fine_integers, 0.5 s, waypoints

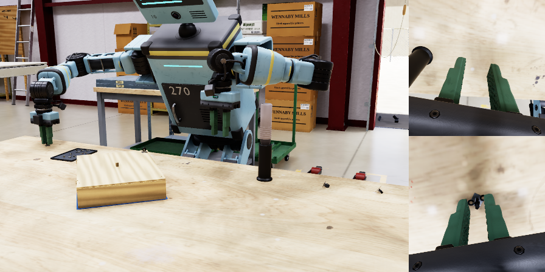R 412 -505 779, 0 0 -100, -4 100 0, 20. L 472 302 908, 0 0 -100, -14 -99 0, 29. Base. Camera 1552 817 1168, -86 -45 -22, -46 89 -1
41226,-50461,77949,589,-31378,-66,1991,47230,30192,90756,31334,-2176,29,2891,0,0,0

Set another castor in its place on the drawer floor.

41239,-50463,77757,581,-31392,-56,0,47224,30198,90758,31328,-2176,29,2890,-2,-24,-1
